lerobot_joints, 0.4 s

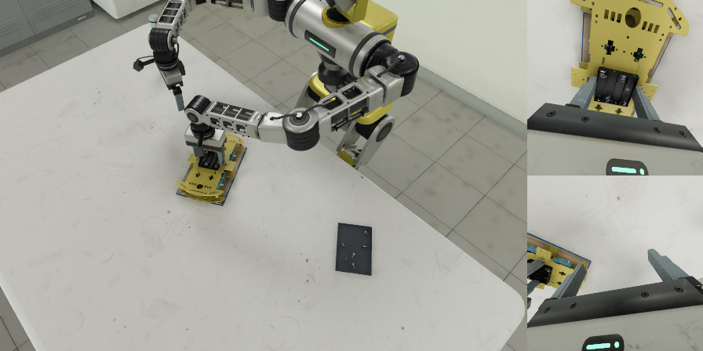R joints 85 64 -84 105 -92 92 -124, 428 -309 899, 0 -1 -100, -26 -97 0, 110. L joints 82 -6 -95 60 -95 85 100, 466 -77 820, -2 3 -100, 55 -84 -4, 63. Torso joints 356. Base. Camera 858 651 1822, -38 -46 -80, -76 65 -1
{"right_j1.pos": 85.0, "right_j2.pos": 63.9, "right_j3.pos": -84.2, "right_j4.pos": 105.0, "right_j5.pos": -91.9, "right_j6.pos": 92.0, "right_j7.pos": -124.0, "right_grip.pos": 100, "left_j1.pos": 81.7, "left_j2.pos": -6.0, "left_j3.pos": -94.5, "left_j4.pos": 60.0, "left_j5.pos": -94.7, "left_j6.pos": 85.1, "left_j7.pos": 99.9, "left_grip.pos": 57, "t1.pos": 355.9, "forward.pos": 0.0, "left.pos": 0.0, "turn_left.pos": 0.0}

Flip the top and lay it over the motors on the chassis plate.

{"right_j1.pos": 85.0, "right_j2.pos": 63.9, "right_j3.pos": -84.2, "right_j4.pos": 105.0, "right_j5.pos": -91.9, "right_j6.pos": 92.0, "right_j7.pos": -124.0, "right_grip.pos": 100, "left_j1.pos": 81.6, "left_j2.pos": -6.4, "left_j3.pos": -94.6, "left_j4.pos": 60.1, "left_j5.pos": -94.9, "left_j6.pos": 85.0, "left_j7.pos": 100.5, "left_grip.pos": 48, "t1.pos": 355.8, "forward.pos": 0.0, "left.pos": 0.0, "turn_left.pos": 0.0}
